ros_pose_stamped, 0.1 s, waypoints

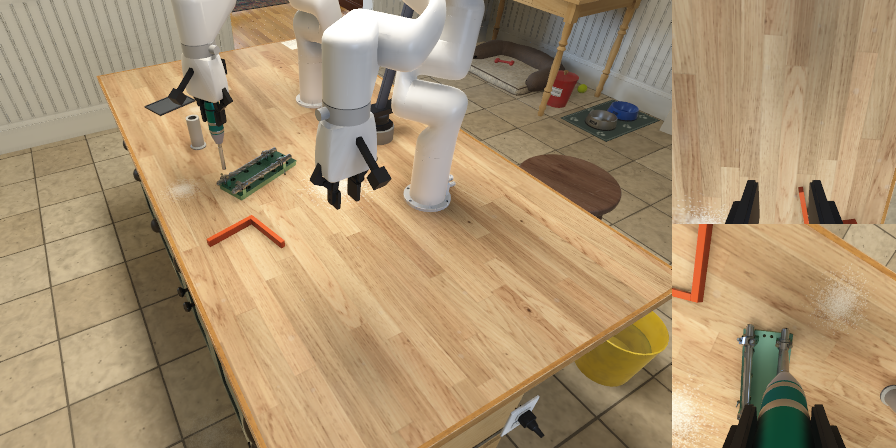R 513 22 227, -2 0 -100, 48 -88 -1, 37. L 423 501 269, 0 0 -100, 100 7 0, 34. Camera 769 1074 771, -38 -65 -66, -87 50 0
right_pose: {position: {x: 0.5130, y: 0.0218, z: 0.2270}, orientation: {x: -0.969, y: -0.247, z: 0.009, w: 0.003}}
right_gripper: {position: 0.0369}
left_pose: {position: {x: 0.4230, y: 0.5005, z: 0.2693}, orientation: {x: 0.681, y: 0.732, z: 0.000, w: 0.003}}
left_gripper: {position: 0.0343}

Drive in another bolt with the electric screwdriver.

right_pose: {position: {x: 0.5153, y: 0.0159, z: 0.2280}, orientation: {x: -0.980, y: -0.201, z: 0.009, w: 0.003}}
right_gripper: {position: 0.0000}
left_pose: {position: {x: 0.4229, y: 0.5006, z: 0.2694}, orientation: {x: 0.681, y: 0.732, z: 0.000, w: 0.003}}
